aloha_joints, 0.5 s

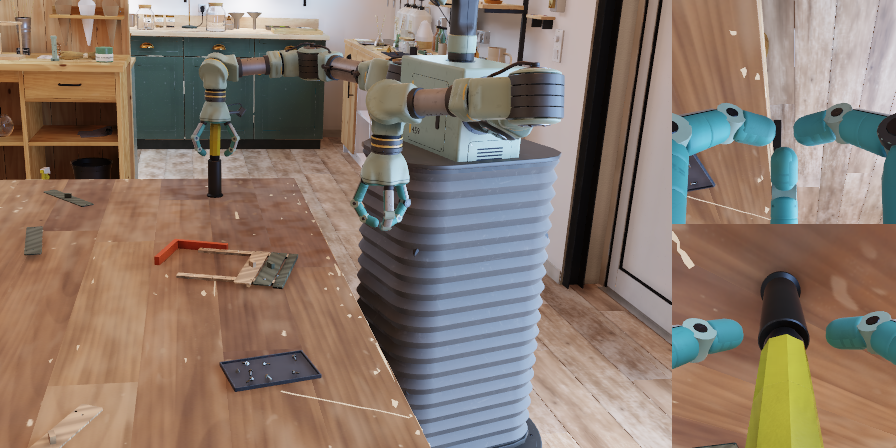R joints 103 78 -109 70 -113 100 65, 421 -630 128, 3 5 -100, 25 97 5, 59, tips 0 -37 139, 33 19 139, -32 19 139. L joints 119 62 -118 131 -110 96 -130, 365 289 175, 0 0 -100, -97 -23 0, 15, tips 0 16 133, 13 -7 133, -14 -8 133. Torso joints 311. Base. Camera 1088 1597 644, -41 -86 -30, -91 42 4
[2.071, 1.075, -2.060, 2.282, -1.926, 1.668, -2.277, 0.10, 0.000, 0.016, 0.133, 0.013, -0.007, 0.133, -0.014, -0.008, 0.133, 1.798, 1.364, -1.909, 1.219, -1.975, 1.750, 1.126, 0.41, 0.000, -0.037, 0.139, 0.033, 0.019, 0.139, -0.032, 0.019, 0.139, 0.311, 0.000, 0.000, 0.000]

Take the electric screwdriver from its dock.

[2.071, 1.074, -2.059, 2.282, -1.926, 1.668, -2.277, 0.11, 0.000, 0.016, 0.133, 0.013, -0.007, 0.133, -0.014, -0.008, 0.133, 1.791, 1.365, -1.909, 1.218, -1.969, 1.743, 1.127, 0.23, 0.000, -0.025, 0.133, 0.021, 0.012, 0.132, -0.020, 0.012, 0.132, 0.311, 0.000, 0.000, 0.000]
